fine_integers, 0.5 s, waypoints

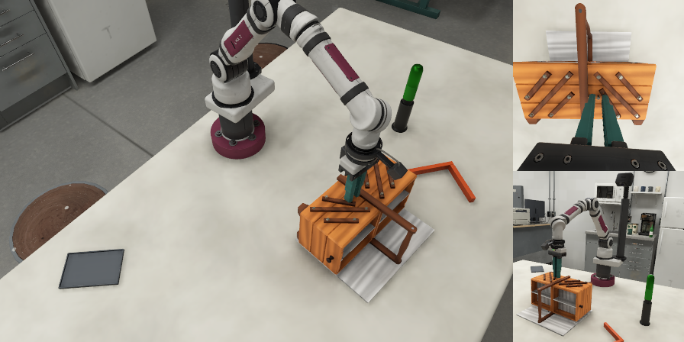R 442 -89 176, 0 0 -100, -21 -98 0, 12. Camera 645 -603 921, -44 45 -78, 77 64 -6
44232,-8905,17554,31208,-3321,-17,1209

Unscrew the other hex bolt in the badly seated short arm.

44250,-8895,17351,31205,-3320,-32,1209
